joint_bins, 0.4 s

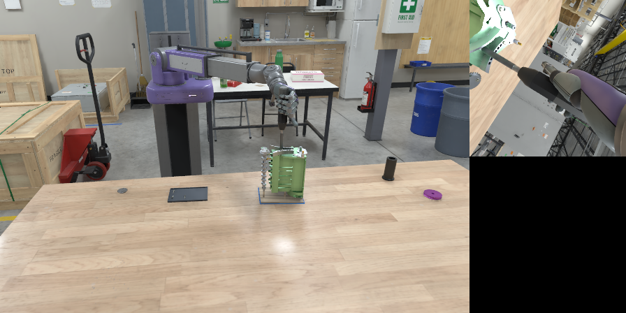R joints -38 90 222 -63 -41 -15, 819 400 332, 74 -60 -30, 60 79 -10, 0, tips 65 96 79, 21 43 88, 5 33 81, -11 30 76, -28 39 72. Torso joints 679. Base. Camera 1833 150 659, -90 9 -42, 11 99 -1

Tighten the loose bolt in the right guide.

128 127 129 127 128 129 0 128 128 128 128 128 128 128 128 128 128 128 128 128 128 128 128 128 128 128
